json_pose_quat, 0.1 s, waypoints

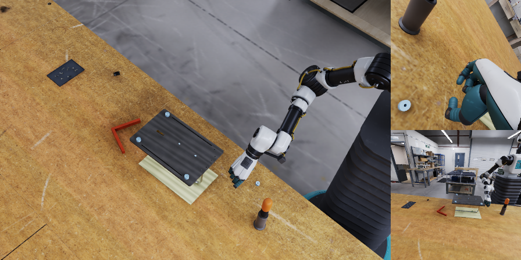R 354 -470 47, 1 -16 -99, 100 0 1, 16, tips 17 25 106, 17 68 108, 6 43 74, -10 40 66, -21 39 59. Base. Camera 1273 -157 1703, -50 -29 -81, -56 83 5
{"arm": {"position": [0.354, -0.470, 0.047], "rotation": [0.062, 0.704, 0.705, -0.054], "gripper": 0.016, "thumb": [0.017, 0.025, 0.106], "index": [0.017, 0.068, 0.108], "middle": [0.006, 0.043, 0.074], "ring": [-0.010, 0.040, 0.066], "little": [-0.021, 0.039, 0.059]}, "base": [0.000, 0.000, 0.000]}

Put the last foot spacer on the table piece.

{"arm": {"position": [0.355, -0.467, 0.049], "rotation": [0.062, 0.704, 0.705, -0.055], "gripper": 0.015, "index": [0.017, 0.069, 0.108], "ring": [-0.010, 0.040, 0.065], "little": [-0.021, 0.039, 0.060]}, "base": [0.021, 0.096, -0.162]}
